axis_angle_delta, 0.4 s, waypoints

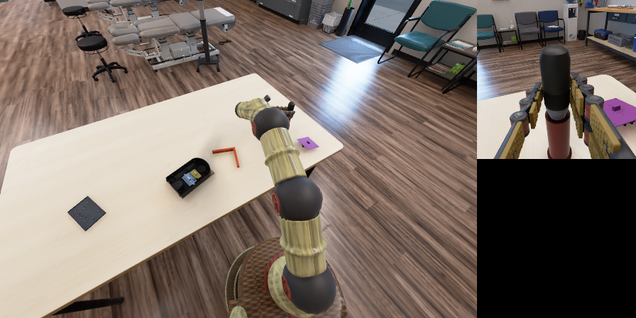R 807 -208 150, 8 -97 -21, -100 -9 0, 36. Base. Camera 53 182 793, 58 -8 -81, -13 -99 0

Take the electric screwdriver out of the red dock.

position: 0.0 -0.1 0.8; rotation: 0.09 -0.97 -0.22 0.1; gripper: 0.0
base: 0.0 0.0 0.0
